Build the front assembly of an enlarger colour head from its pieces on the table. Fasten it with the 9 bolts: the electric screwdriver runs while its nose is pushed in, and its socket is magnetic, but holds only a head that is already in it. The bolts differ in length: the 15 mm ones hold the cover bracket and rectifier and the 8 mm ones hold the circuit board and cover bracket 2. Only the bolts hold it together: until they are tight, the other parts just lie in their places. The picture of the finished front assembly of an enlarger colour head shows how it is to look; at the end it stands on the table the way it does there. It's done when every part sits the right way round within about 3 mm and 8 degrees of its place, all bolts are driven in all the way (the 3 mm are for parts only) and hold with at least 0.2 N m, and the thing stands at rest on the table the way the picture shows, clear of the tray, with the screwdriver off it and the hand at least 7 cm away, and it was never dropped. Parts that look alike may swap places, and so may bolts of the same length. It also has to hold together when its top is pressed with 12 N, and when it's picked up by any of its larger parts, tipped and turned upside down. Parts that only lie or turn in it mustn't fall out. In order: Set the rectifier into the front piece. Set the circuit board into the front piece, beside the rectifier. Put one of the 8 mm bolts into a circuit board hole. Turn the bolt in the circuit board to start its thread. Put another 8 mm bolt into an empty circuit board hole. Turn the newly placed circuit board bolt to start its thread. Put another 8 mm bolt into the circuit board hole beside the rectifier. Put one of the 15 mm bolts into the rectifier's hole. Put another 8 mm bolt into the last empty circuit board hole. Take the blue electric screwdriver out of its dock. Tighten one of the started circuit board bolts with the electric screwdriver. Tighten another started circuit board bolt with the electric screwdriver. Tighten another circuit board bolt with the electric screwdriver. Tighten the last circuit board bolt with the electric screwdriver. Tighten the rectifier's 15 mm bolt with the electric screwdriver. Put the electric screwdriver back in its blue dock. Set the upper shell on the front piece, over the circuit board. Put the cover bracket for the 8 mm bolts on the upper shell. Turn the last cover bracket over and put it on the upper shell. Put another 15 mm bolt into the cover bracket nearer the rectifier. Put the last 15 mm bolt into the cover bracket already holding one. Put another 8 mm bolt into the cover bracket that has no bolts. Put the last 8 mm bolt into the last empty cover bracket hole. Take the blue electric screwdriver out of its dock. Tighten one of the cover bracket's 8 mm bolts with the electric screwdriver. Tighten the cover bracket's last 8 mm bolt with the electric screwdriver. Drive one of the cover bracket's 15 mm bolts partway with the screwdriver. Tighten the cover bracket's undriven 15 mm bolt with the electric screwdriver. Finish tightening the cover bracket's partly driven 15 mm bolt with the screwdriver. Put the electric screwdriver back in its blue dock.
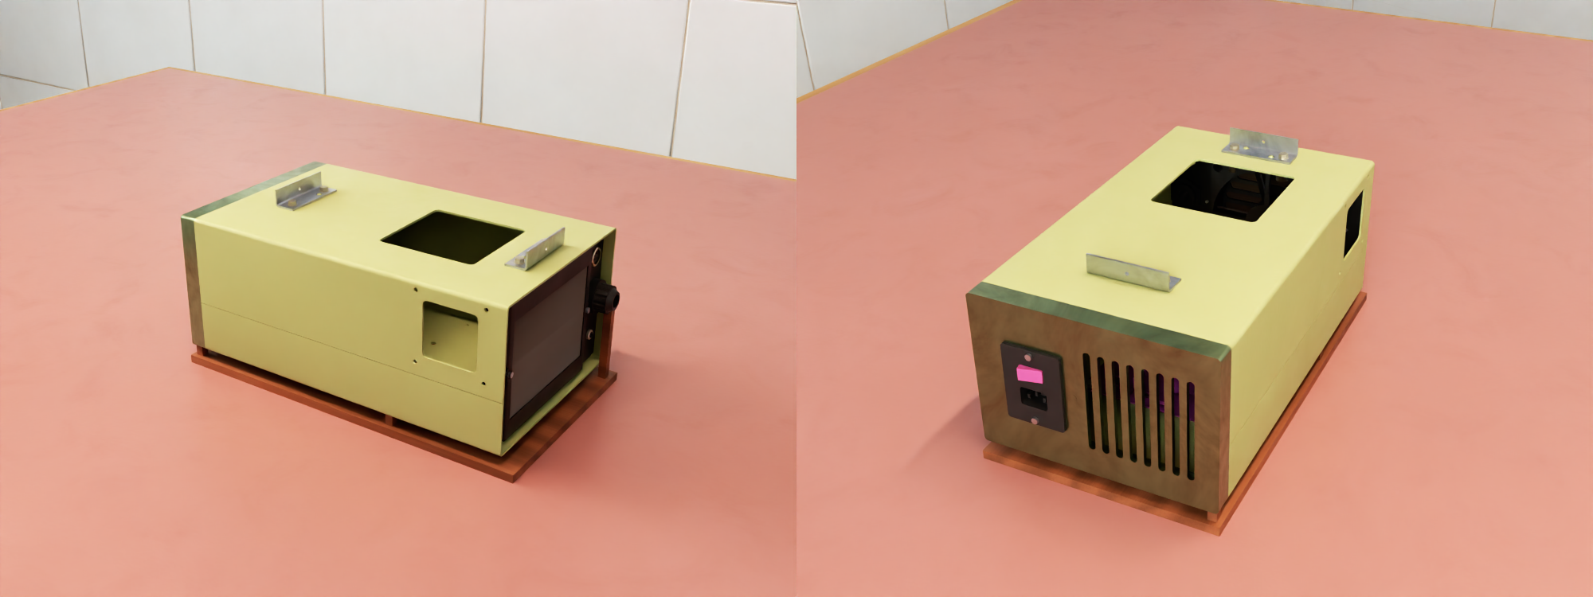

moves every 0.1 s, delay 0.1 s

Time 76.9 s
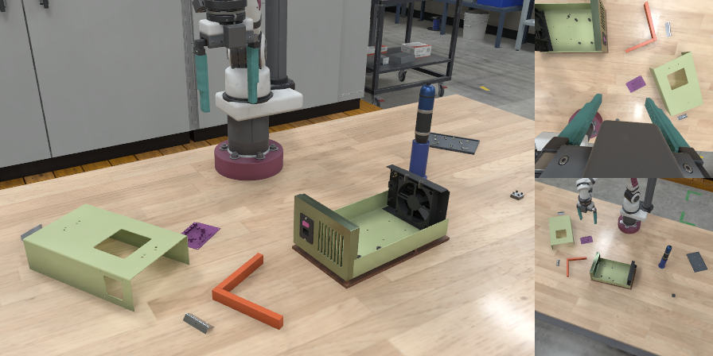C526 R483578480499600501413500450080

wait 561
R502501501500499500460
R507502502500496500460
R514504502500492501460
R522506502501487501460
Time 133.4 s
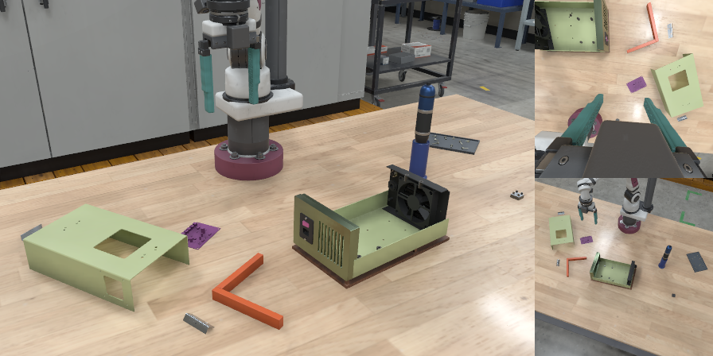C526 R485579481499600501416499446060

R528507503501483501500
R531508505501481501500
R533508506500481501500
R533509505500481501500
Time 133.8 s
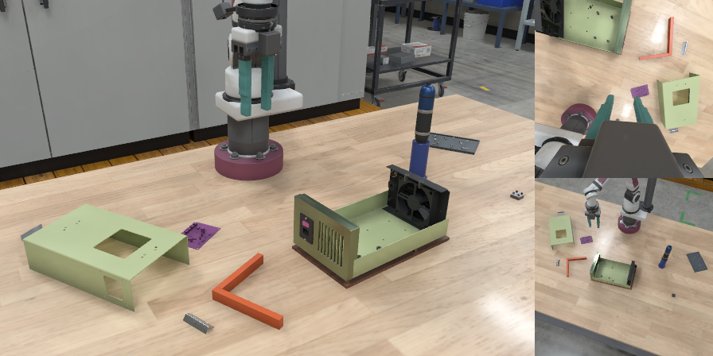C526 R498582483496600502432498426035

R534509505501481501500
R534509506501481500500
R534509506501480500500
R533510507500480500500
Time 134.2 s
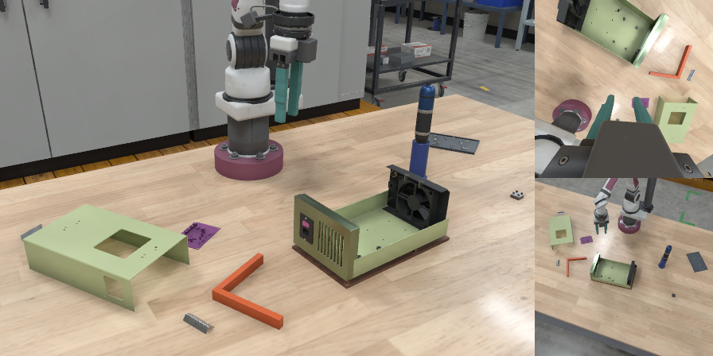C526 R511586485493600501455498411035

R532510506500480501500
R532510506500481501500
R533509506500481500500
R534508506500480500500
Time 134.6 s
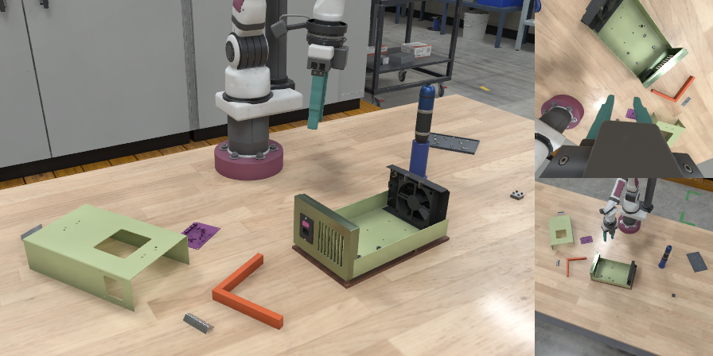C526 R525590488491600499481497402035

R534509506501480500500
R535509506500480500500
R534510507500481500500
R533510507500481501500
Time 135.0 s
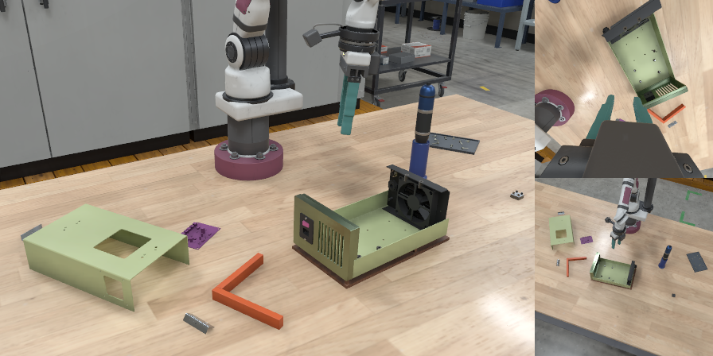C526 R539593491490599496509497400035

R533510507500481501500
R534510508500480500500
R534510508500480500500
R533510507499480500500
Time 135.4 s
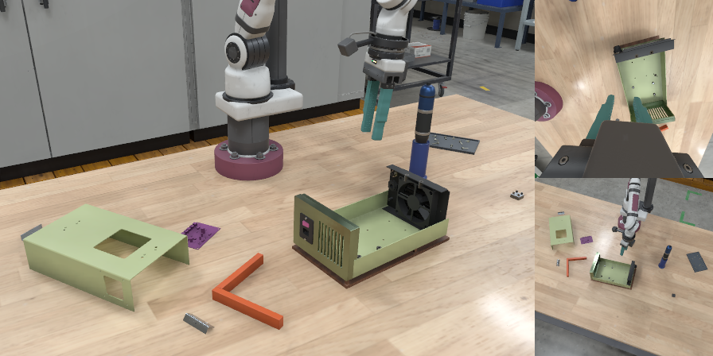C526 R552597494489599493536498407035

R533511508499481500500
R534511508500481500500
R534511508500480500500
R534511509499480500500
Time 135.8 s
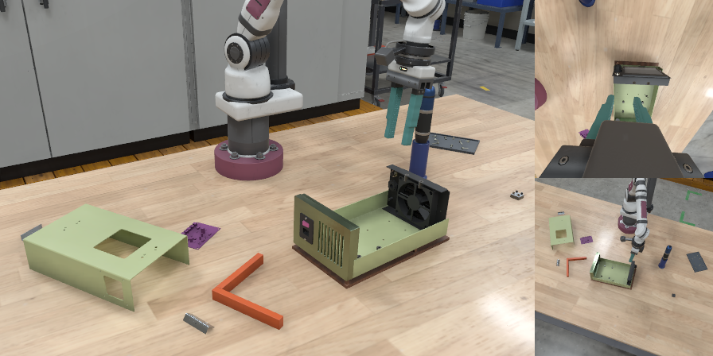C526 R566602498490599490560498420035

R534511509499481500500
R534511508499481500500
R534511508499480500500
R533511509499480500500
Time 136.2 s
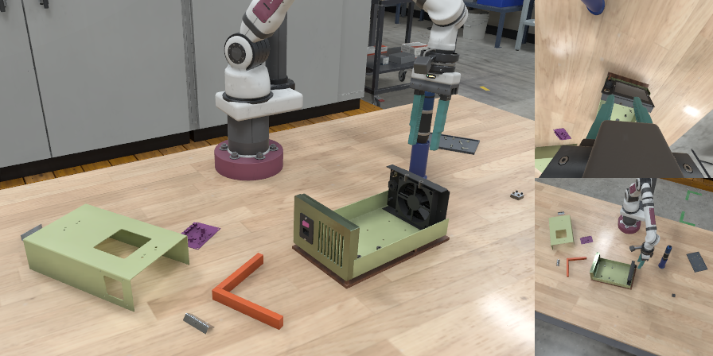C526 R579606501491599485580498439035

R532511509499480500500
R532511509499481500500
R533512510499481500500
R533512510499480500500
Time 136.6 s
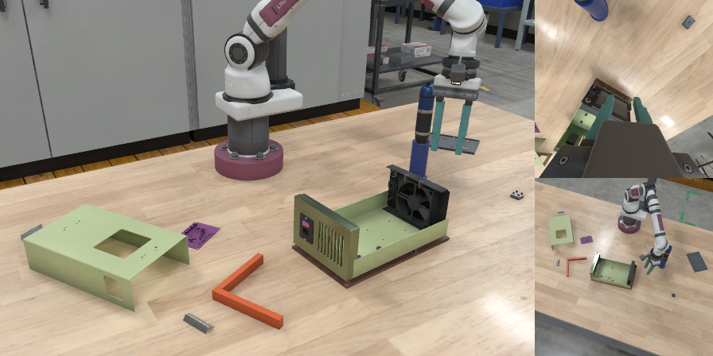C526 R592611506494598482593499463035

R533511510499480499500
R533510509498480499500
R533511509498481499500
R533512510498481500500
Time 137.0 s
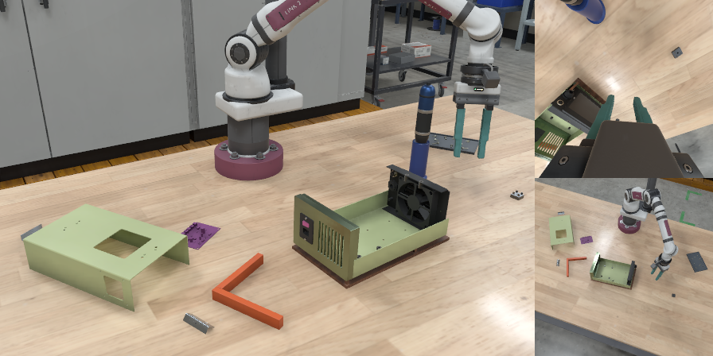C526 R605615510499598479600499490035

R533512510498480500500
R533512510498480499500
R532512510499480499500
R532512511499480499500
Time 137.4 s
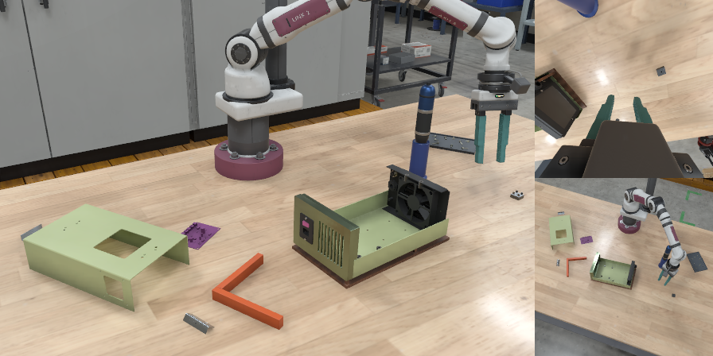C526 R618620515504597478598500518035

R531513511498480499500
R530513512498481498500
R528514511498481498500
R528515511498481498500
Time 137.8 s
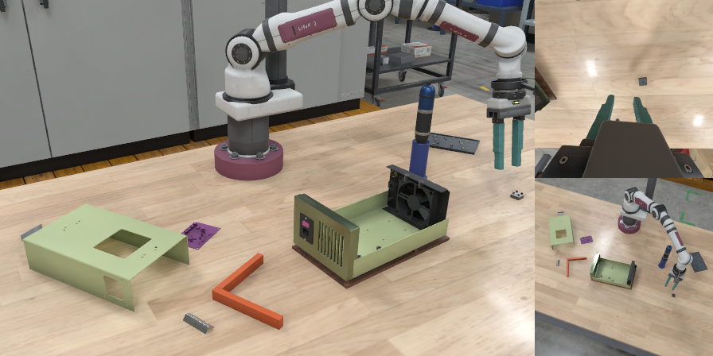C526 R630626520511597477590500544035

R524519510498483498500
R517525508498488498500
R510527505499493499500
R505522502
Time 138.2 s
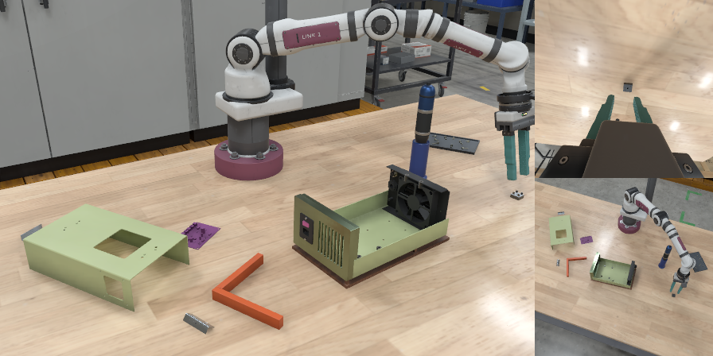C526 R637635523516596477581500559035

R503515500500499499500
R501507500
hold
R500500500
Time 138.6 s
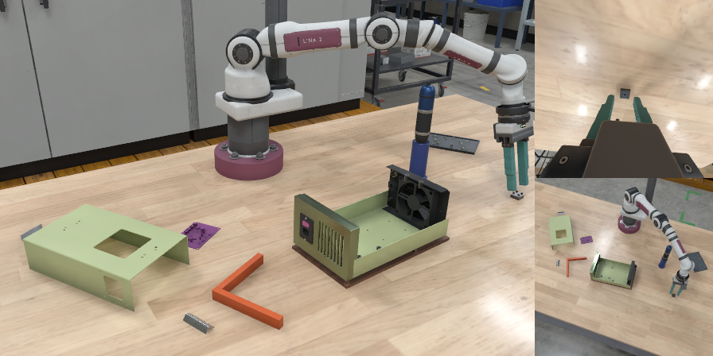C526 R637639523517596478580500560035

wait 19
R500501500
R501503500
R501506500
R501509500
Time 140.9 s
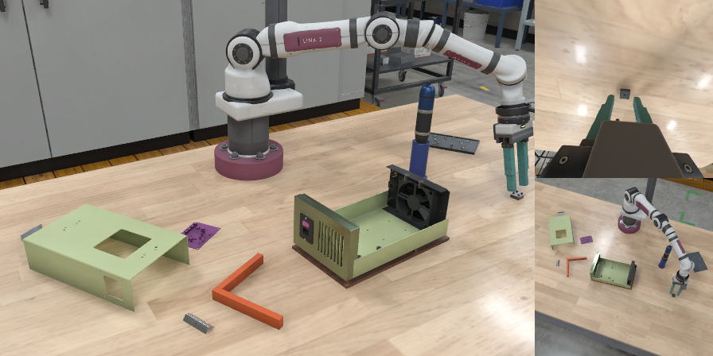C526 R637640523517596478580500560035

R501511500
R501509500
R501507500500500500492
hold
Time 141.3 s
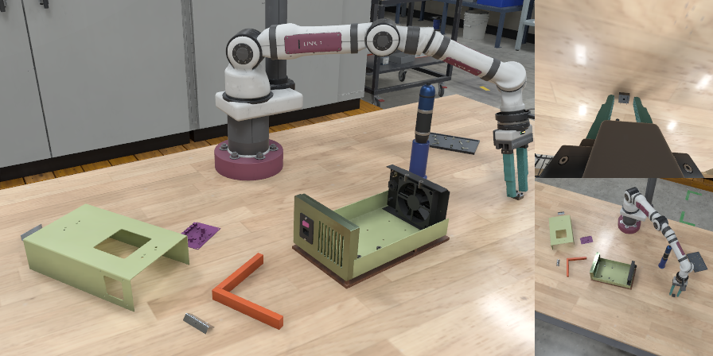C526 R638643523517596478580500560035

R500501500500500500492
R500500500500500500492
R500500500500500500492
hold
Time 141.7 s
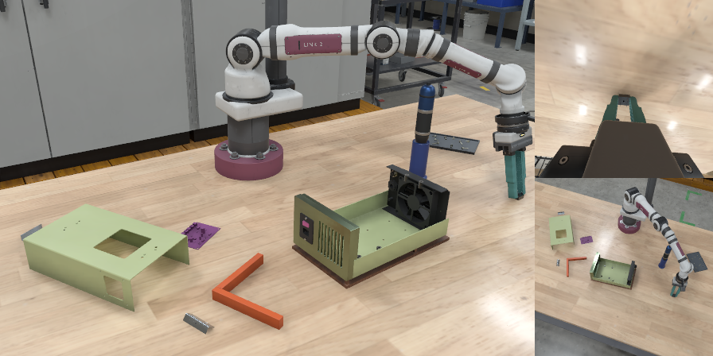C526 R638644523517596478580500560020

hold
R500500499500500500492
hold
R500500500
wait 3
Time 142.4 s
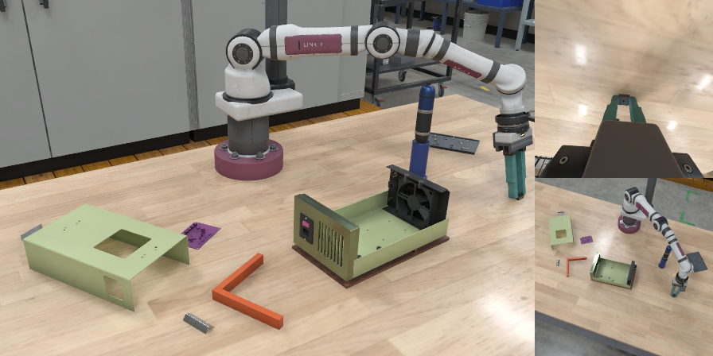C526 R638644523517596478580500560020

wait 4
R500499500
R500493499
R499487498500501500500
R495482493500507500500
R491482487501512500500
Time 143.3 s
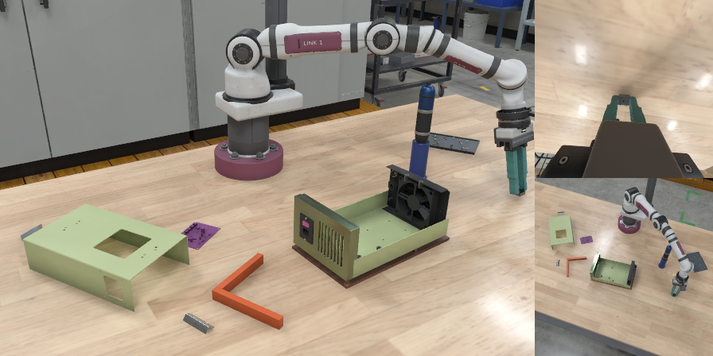C526 R637640522516596477582500557020

R488486482501516500500
R487493480501519500500
R486496480501520500500
R486497480501520500500
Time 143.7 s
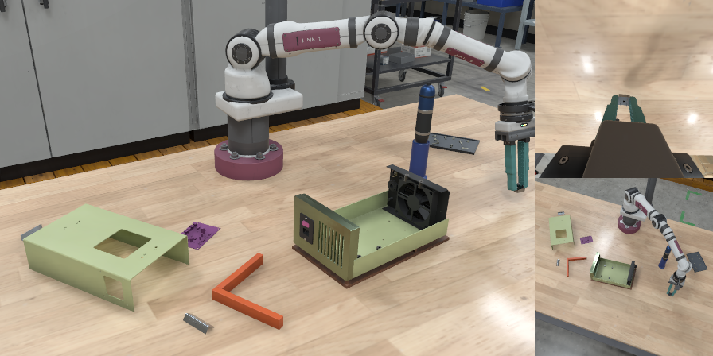C526 R632636514511596475594498534020

R485496479501520499500
R484497479501520499500
R484496479500520500500
R483497479500520500500
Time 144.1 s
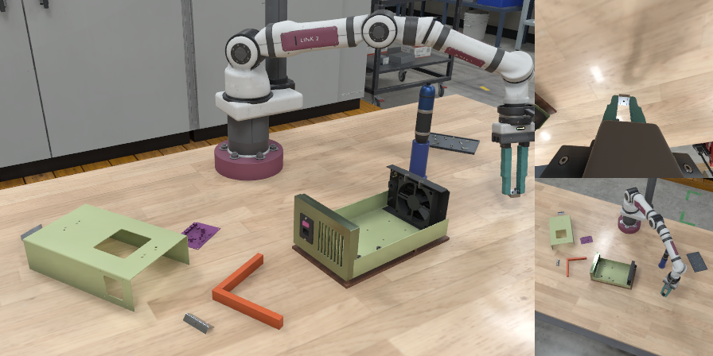C526 R626634506505597474600497507020

R483497479500520499500
R483497480501520499500
R484496482501520499500
R484497482501520499500
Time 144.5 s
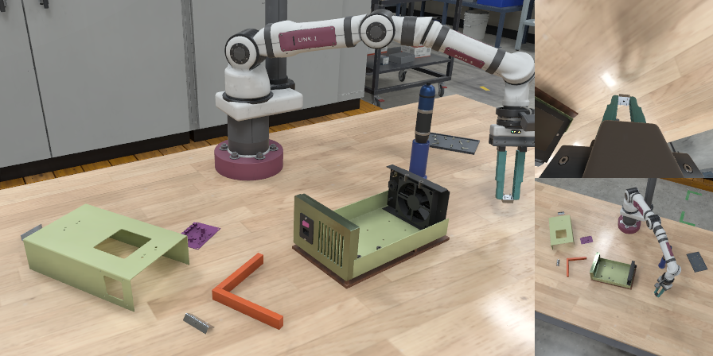C526 R620633497499597475597495478020

R484497481500520499500
R483497481500520500500
R482497481500520499500
R482497481500520499500
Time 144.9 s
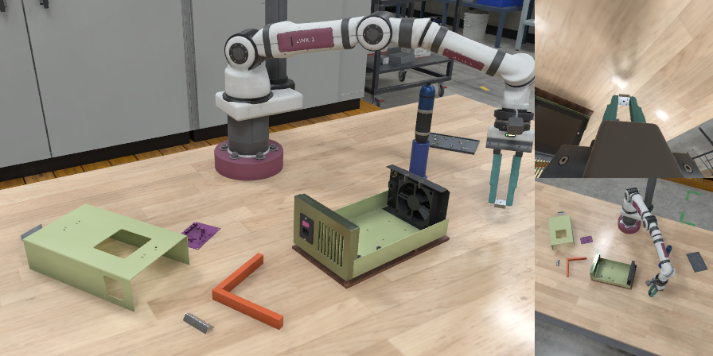C526 R613631489494597476587494451020

R483497481501520499500
R483497482501519499500
R483497482500520499500
R484497483500520499500
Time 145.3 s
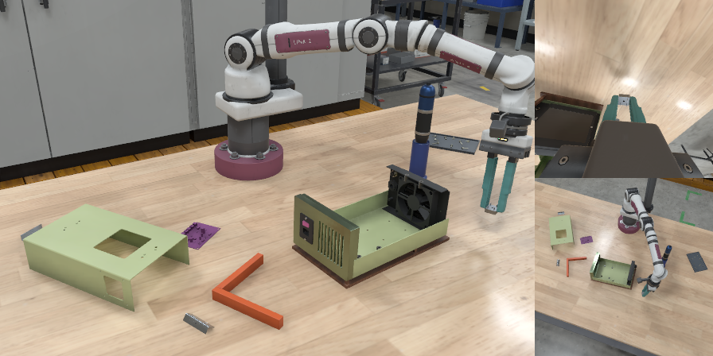C526 R606630481489597480570493429020

R483497483500520499500
R481497483500519499500
R480497483500520499500
R480497483500520499500
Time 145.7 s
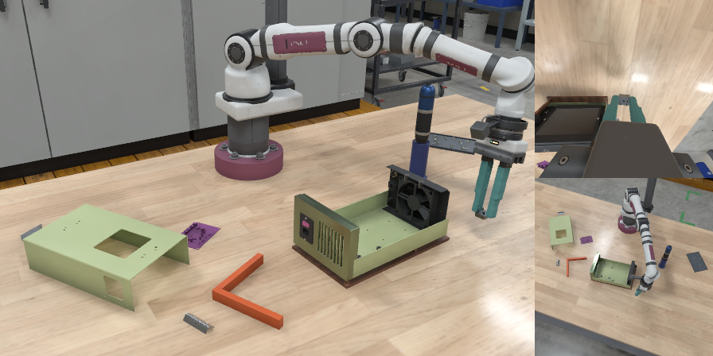C526 R599629474486598483547492412020

R481497483500520498500
R481497484500519499500
R479498485501520499500
R478498486501520499500
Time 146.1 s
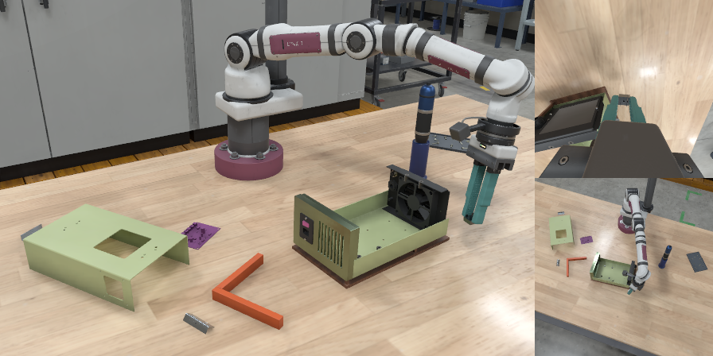C526 R591628467484598488520492402020

R479498487501520499500
R480497489501519500500
R480497493501519501500
R480496495502520501500
